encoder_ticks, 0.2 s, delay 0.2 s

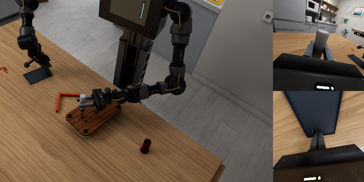R joints 57 50 -96 88 -69 -3 144, 356 -379 18, -32 11 -94, -31 -95 0, 3. L joints 24 22 -58 91 8 -3 32, 586 4 191, 71 -71 -3, -71 -71 -1, 30. Torso joints 835. Base. Camera 1307 457 1250, -66 -17 -73, -42 89 17
2699,2617,960,3046,1259,2009,3683,3,2324,2302,1383,3083,2135,2018,2410,30,835,0,0,2048

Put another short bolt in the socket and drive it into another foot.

2704,2623,963,3056,1253,2011,3686,0,2336,2320,1380,3133,2128,1970,2427,0,835,0,0,2048
